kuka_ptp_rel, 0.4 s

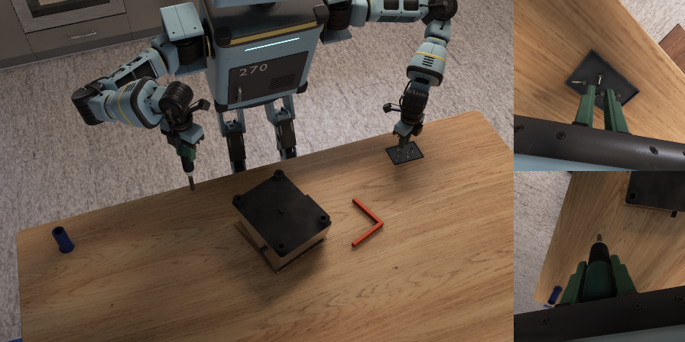R joints 99 66 -58 119 99 -113 104, 386 -337 1119, 0 0 -100, 77 64 0, 32. L joints 105 80 -122 118 -109 60 -109, 326 421 819, 0 1 -100, -46 89 1, 14. Torso joints 472. Base. Camera 1402 -428 2300, -59 17 -79, 31 95 -2

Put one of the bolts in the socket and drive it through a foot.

R: PTP_REL {A1 15.39, A2 -12.86, A3 -17.33, A4 -1.50, A5 4.71, A6 7.32, A7 12.85}
R: GRIP(0.0)
L: PTP_REL {A1 0.65, A2 -0.41, A3 -1.18, A4 -0.24, A5 0.03, A6 -0.44, A7 0.20}
SET_torso({t1 1.1})
